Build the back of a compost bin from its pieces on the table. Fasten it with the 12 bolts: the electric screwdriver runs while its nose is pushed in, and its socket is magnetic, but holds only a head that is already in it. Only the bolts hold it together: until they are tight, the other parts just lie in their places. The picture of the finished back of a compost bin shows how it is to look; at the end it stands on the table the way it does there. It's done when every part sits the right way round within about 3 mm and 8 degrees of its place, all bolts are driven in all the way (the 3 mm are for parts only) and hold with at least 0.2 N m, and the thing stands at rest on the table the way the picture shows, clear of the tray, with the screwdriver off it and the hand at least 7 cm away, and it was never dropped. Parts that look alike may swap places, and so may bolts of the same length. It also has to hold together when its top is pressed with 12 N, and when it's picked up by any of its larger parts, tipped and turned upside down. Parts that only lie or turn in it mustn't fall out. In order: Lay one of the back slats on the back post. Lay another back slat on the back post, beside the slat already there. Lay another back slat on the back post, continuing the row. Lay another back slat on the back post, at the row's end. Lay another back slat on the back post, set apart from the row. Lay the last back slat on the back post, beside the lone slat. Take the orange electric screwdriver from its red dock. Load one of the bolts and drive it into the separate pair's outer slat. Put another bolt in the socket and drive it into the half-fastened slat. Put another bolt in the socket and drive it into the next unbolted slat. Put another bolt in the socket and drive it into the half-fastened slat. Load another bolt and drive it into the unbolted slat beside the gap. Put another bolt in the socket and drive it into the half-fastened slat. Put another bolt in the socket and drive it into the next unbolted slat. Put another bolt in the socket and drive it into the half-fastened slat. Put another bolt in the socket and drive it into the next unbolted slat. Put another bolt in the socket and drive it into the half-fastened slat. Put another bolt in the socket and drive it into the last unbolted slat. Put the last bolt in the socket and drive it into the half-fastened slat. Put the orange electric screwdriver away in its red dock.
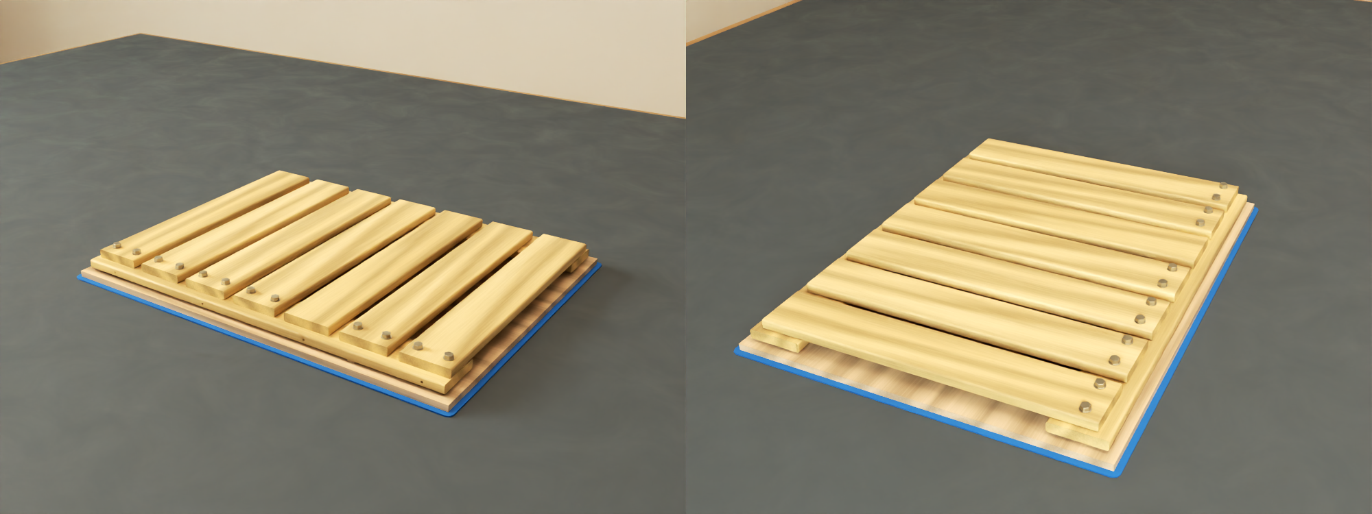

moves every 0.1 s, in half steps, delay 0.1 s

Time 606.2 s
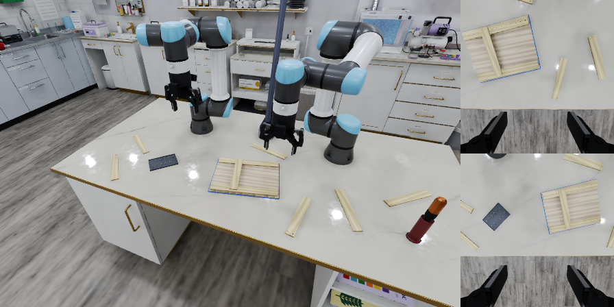C537 R452607453500600500593500463085 L540628416500600500593500463085

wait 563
L500502500
L502508499
L508518499500502500500
L516532497500504500469
L525550494500504500500
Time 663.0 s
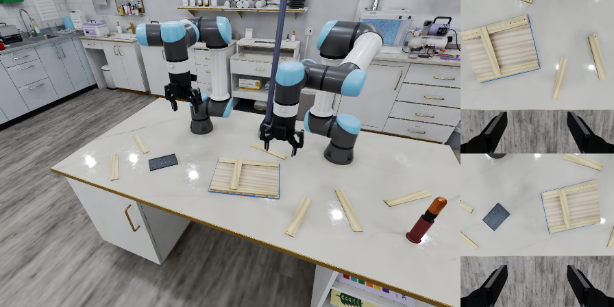C537 R452607453500600500593500463085 L541631416500600500593500462085

L534568489500506500500
L541580489500508500500
L545588490498508501500
L547592489498508501500
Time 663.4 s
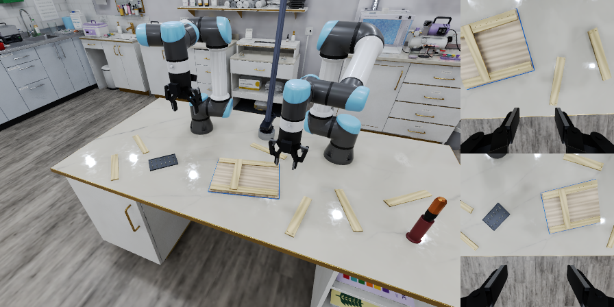C537 R452607453500600500593499463085 L549646414500600501591501458054

L547592489498508501500
L547590489497508499500
L547590489499508498500
L541584491500508500500
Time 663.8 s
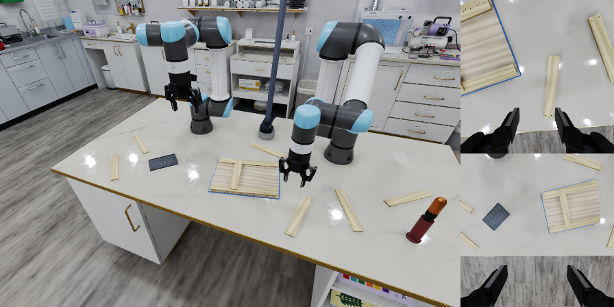C537 R452607453500600500593499463085 L559667412500600501588500452054

L532574494498508501500
L524564497
L518554496
L510538499500502500500
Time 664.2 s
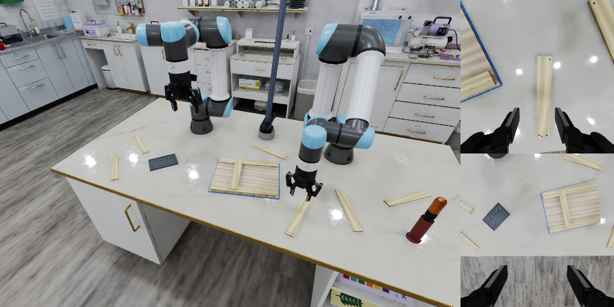C537 R452607453500600500593500463085 L566682410499600501586501448054

L503520501
L500506500
hold
L500500500
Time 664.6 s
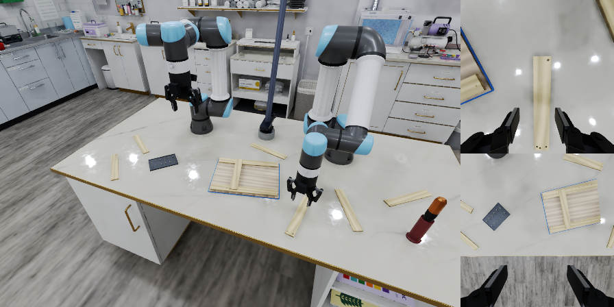C537 R452607453500600500593500463085 L566686410499600501585501448054

hold
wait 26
L500500500500500500494
L500508500
L501516497
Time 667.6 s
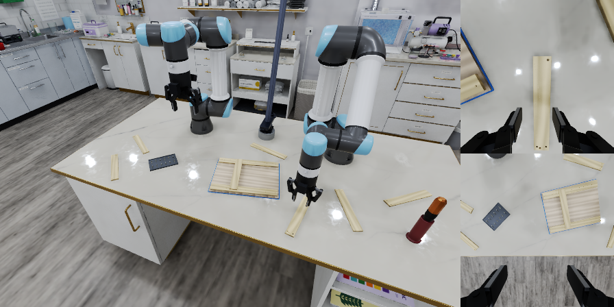C537 R452607453500600500593500463085 L566687410499600501585501448048

L505522496
L507526496
L507528496499500498500
L507528496
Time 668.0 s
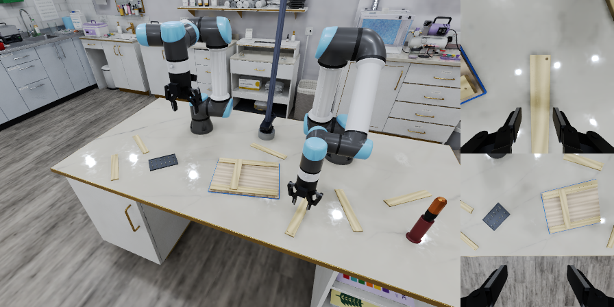C537 R452607453500600500593500463085 L568692409500600501585500448048

L506526498
L504522499
L502518499
L500514500
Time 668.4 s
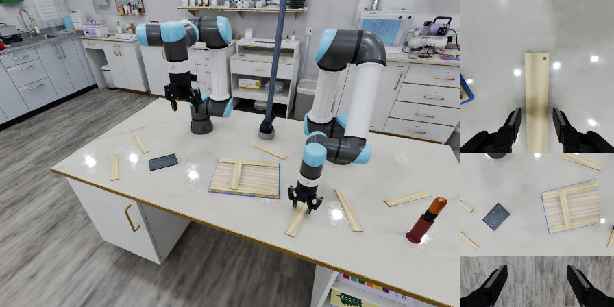C537 R452607453500600500593500463085 L569697409500600501585500448048

L500508500
L500504500
L500504500
hold
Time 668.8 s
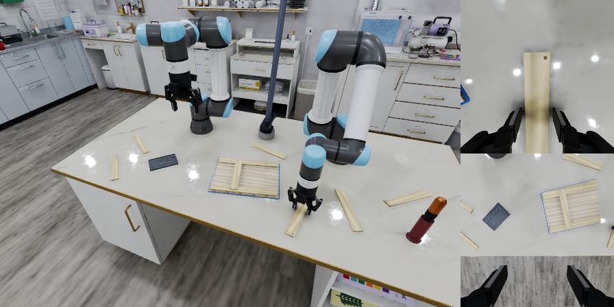C537 R452607453500600500593500463085 L568699409500600500585500448048

hold
L500500500500500500484
hold
hold
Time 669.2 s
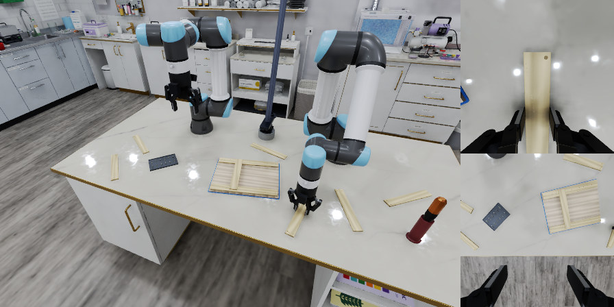C537 R452607453500600500593500463085 L568699409500600500585500448036

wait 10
L500498500
R502502499497498499500 L500492500
R510506499495492497500 L500482500
R521510500490484495500 L499468498
R536518501481472492469 L497454499503498501500
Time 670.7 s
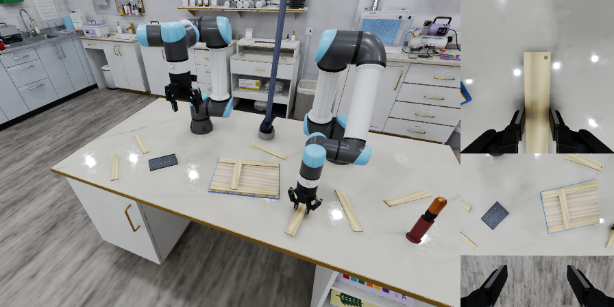C537 R454608453502600497594497467085 L569696409500600500585500448036

R553528502469460489500 L492450502508498504500
R566538502460450487500 L486450509515496508500
R573540500453444490500 L476454518526494515500
R577540498446442494500 L466454525538492521500
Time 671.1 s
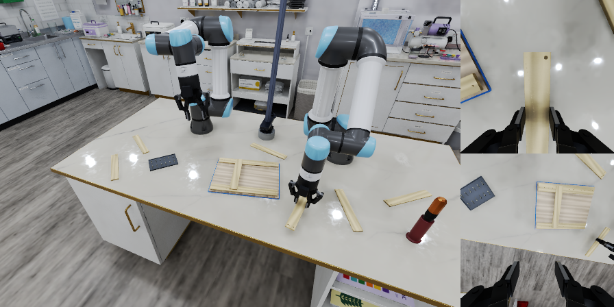C537 R466615453514596476599486501054 L566685410496600508586508450036

R580542502442444497500 L456448533552488525500
R582546501437444501500 L450440539562486529500
R582546499437448506500 L444436543567486531500
R582544499433452509500 L440434542573486531500
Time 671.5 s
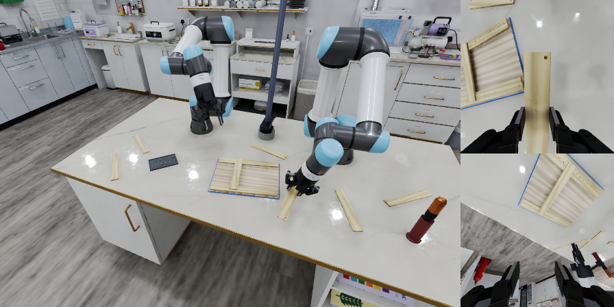C537 R483624453530580448589497546054 L557674418476587542586540467036

R584544499431454514500 L437432541577488532500
R580542500431460516500 L439432540577490532500
R572540502436468516500 L441430538577490530500
R561534501446474515500 L442428535578492528500
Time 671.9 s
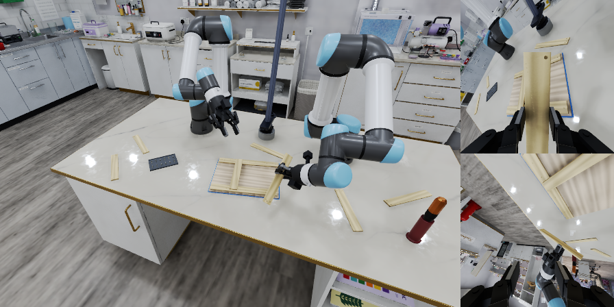C537 R500633453542553426569534564054 L543659427456548576575566503036

R546526500457482511500 L444428537578496528500
R531518498471488507500 L446430534576498526500
R516510499484494503500 L450440528568500522500
R508504499492496501500 L459452524557502520500
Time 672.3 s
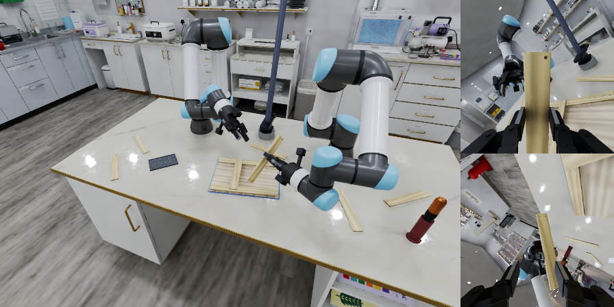C537 R509638453547536419558557559054 L531643435449496586563566540036

L470466518543502516500
L480480510531500511500
L489492506519500507500
L495498504
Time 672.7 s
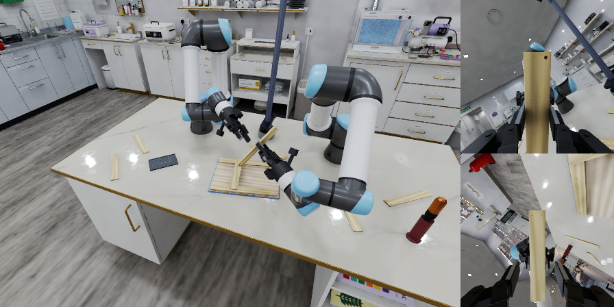C537 R509638453548534419557558558054 L526636438452468581558558557036

hold
hold
L500500500
hold
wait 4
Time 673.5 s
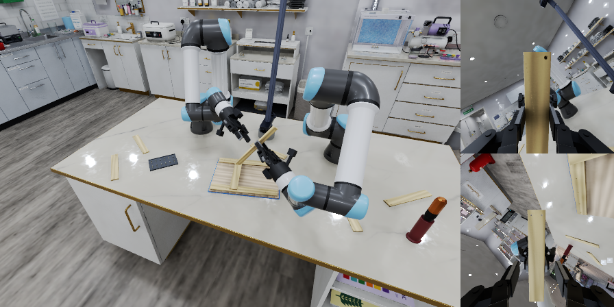C537 R509638453548534419557558558054 L525636439452466581557558558036

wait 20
R499500498500500500494
R503502495
R507506489
R510506484
R510506480
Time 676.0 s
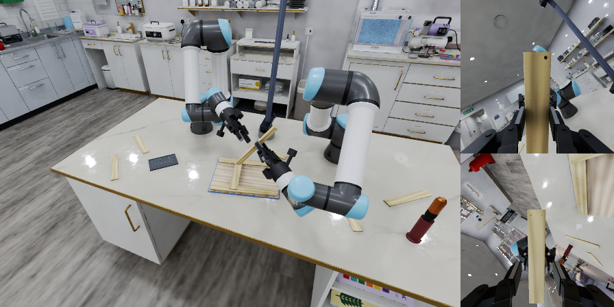C537 R510639451548534419557558558048 L525636439452466581557558558036

R510506480
R511508482
R511508482498502501500
R510508480
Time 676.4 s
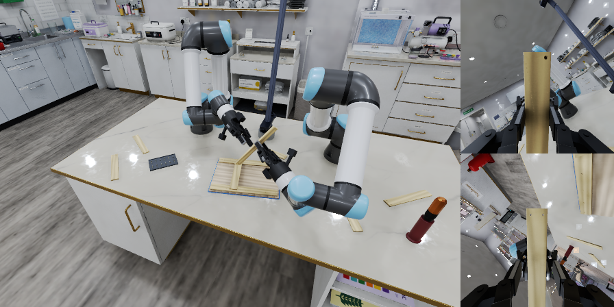C537 R513640447548534419557558558048 L525636439452466581557558558036

R511506482
R510504484
R507506489
R505504490
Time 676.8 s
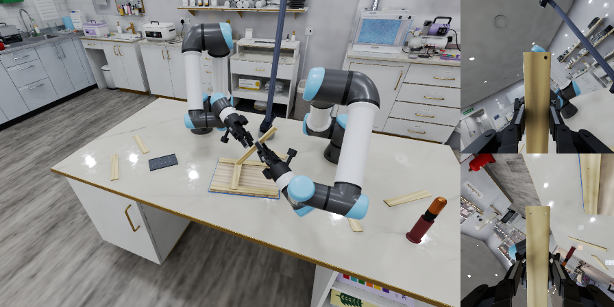C537 R515642443547534419557558557048 L525636439452466581557558558036

hold
R501502497
hold
R502500499
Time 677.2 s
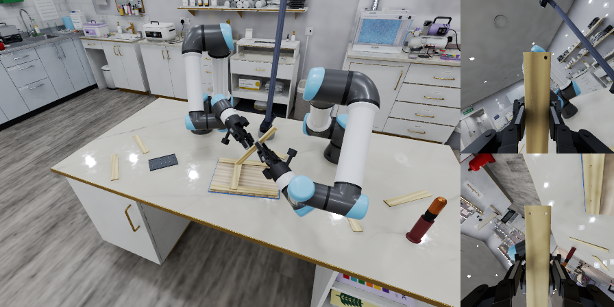C537 R516642442547534419557558557048 L525636439452466581557558558036

hold
hold
R499500498
R499500498500500500484
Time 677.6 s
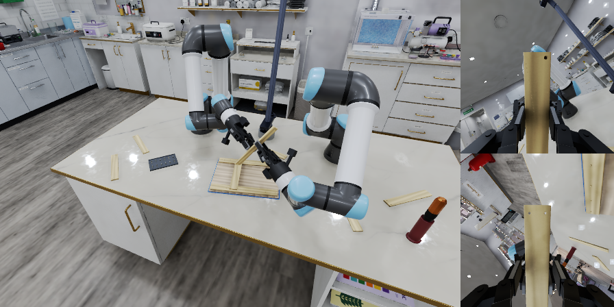C537 R516642442547534418557558557048 L525636439452466581557558558036

hold
R500500500
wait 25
L500500500500500500518
hold
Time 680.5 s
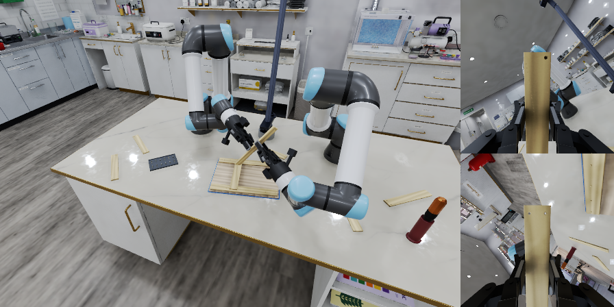C537 R516642442547534419557558557036 L525636439452466581557558558036

hold
hold
hold
hold
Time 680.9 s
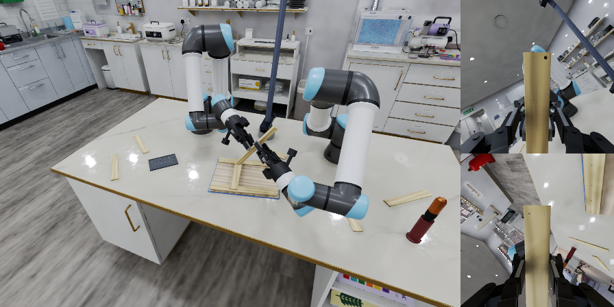C537 R516642442547534418557558557036 L525636439452466581557558558054

hold
L501502497
L504504492
L512510479
L519514469
L523520466496500501500
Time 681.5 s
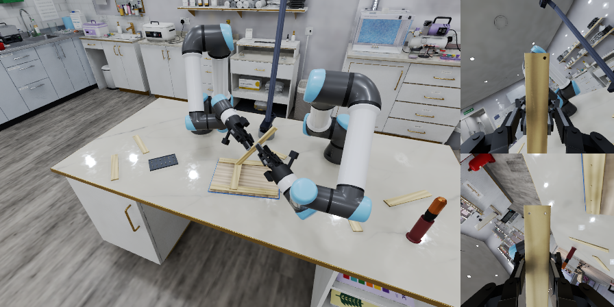C537 R516642442547534418557558557036 L528638434452466581557558558054

L523522474490498503500
L520524496479496507500
L512524525465494509500
L507528554450492514500
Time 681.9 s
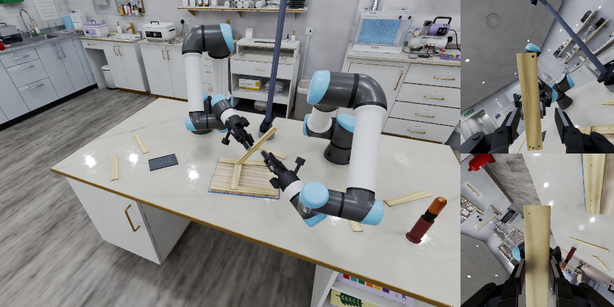C537 R516642442547534419557558557036 L532643434451476584552569550054

L505532574438494518500
L505536582430498518500
L507536588424502520500
R497498505 L506536586424506520500
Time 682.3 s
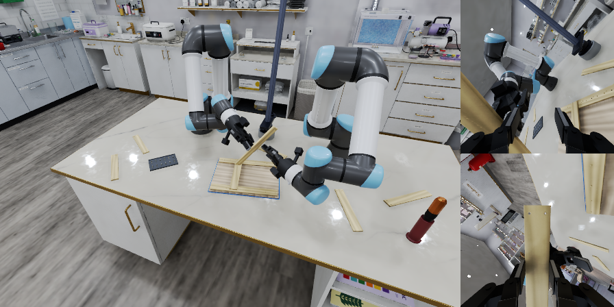C537 R516642442547534419557558557036 L533651451450510586538592511054

R494494513 L506536586422512519500
R488492523502500499500 L509536587421518517500
R486494528506502498500 L512536589423524516500
R489506525514504498500 L510536589425528514500
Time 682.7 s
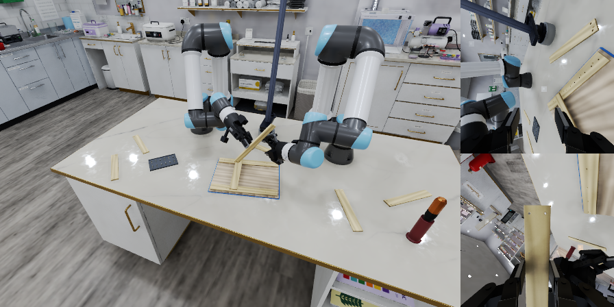C537 R514641446547534419558557558036 L535660471457549576521587456054

R495520518524508497500 L507536588428532510500
R500536519538514494500 L509534587429538508500
R502548525550522492500 L510534585433540507500
R498556528560530491500 L512536584435544502500
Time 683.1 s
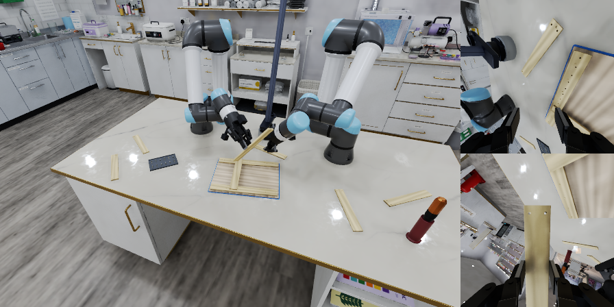C537 R513648451541553426567537564036 L537668490470579553496554416054

R497562530565536492500 L512538584436548497500
R500566532566542496500 L510536585441552494500
R500566534565546500500 L510534583447550492500
R499564536562550503500 L509534573455546489500
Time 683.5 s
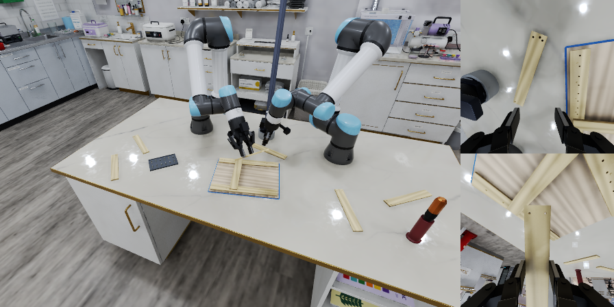C537 R513663457525582449587505550036 L539676509488597521462515409054

R499564536557552507500 L509534560464540486500
R498566534554554512500 L506536544475530489500
R500562532549554516500 L504536526483520493500
R500558527542550518500 L502528514492510496500
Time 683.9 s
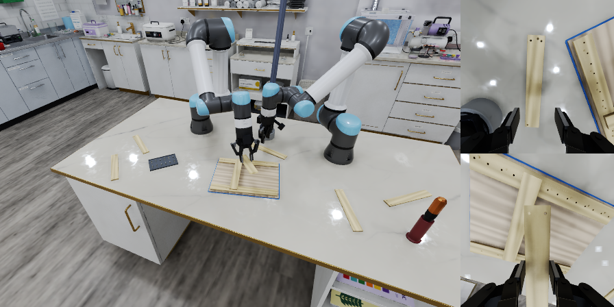C537 R513677464503598481599499511036 L541684519499600501442501418054

R501554523533542517500 L501516508497504499500
R501554516523530514500
R501550510516518510500 L500502500
R502534506508510504500
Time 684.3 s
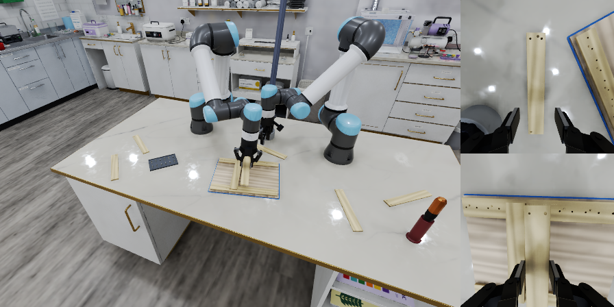C537 R513689468490599500599510488036 L541686520500600500441500419054

R501518502
R500506500500500500500
hold
hold
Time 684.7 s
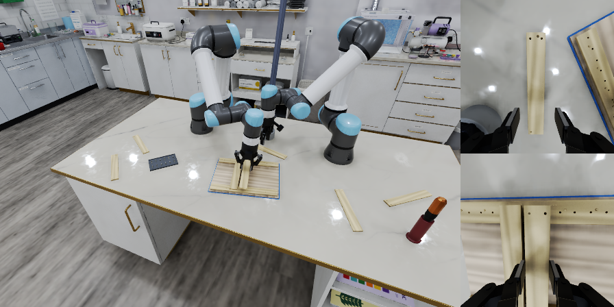C537 R513691468489599502598511486036 L541686520500600500441500419054

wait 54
R501502502
R501504502
R501508502
R501510502503502501500
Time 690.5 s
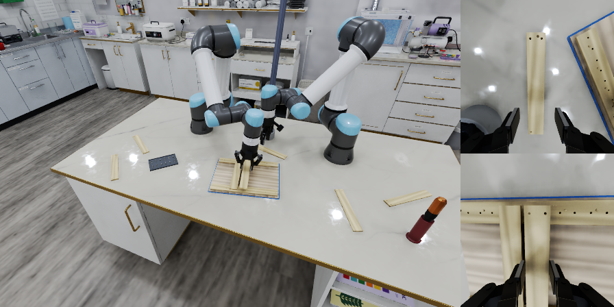C537 R513692469490599502598511486036 L541686520500600500441500419054

R501510502
R501508502
R499508503
hold
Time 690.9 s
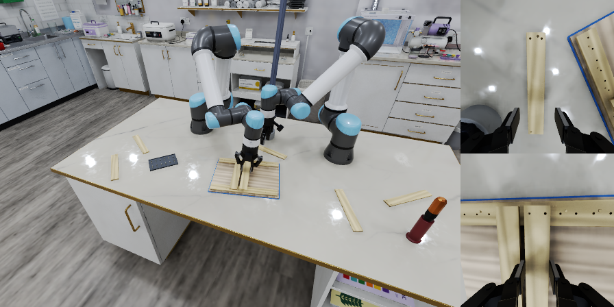C537 R513694469489599503598511485036 L541686520500600500441500419054

hold
hold
R500502500
hold
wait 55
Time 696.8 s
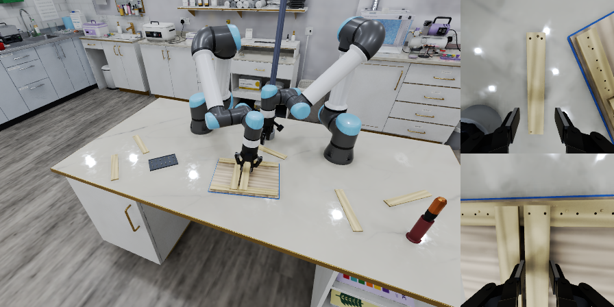C537 R513694469489599502598511486036 L541686520500600500441500419054

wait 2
R500502500501500502515
R500502500501500502506
R500500500500500500500
hold
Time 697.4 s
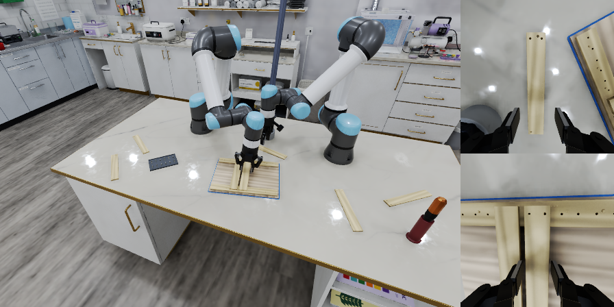C537 R513694469488599503598512486042 L541686520500600500441500419054

hold
R500498500
R500496500
R500496500
hold
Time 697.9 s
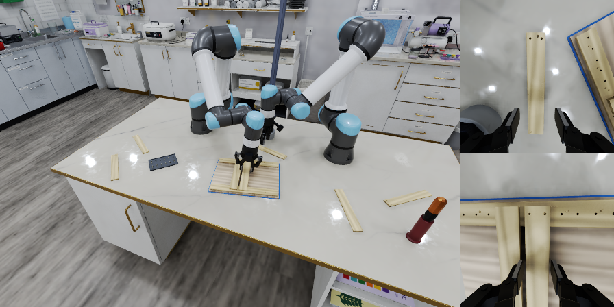C537 R513694469489599503598512486042 L541686520500600500441500419054

hold
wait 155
L500500500500500500494
L500506500
L500516500
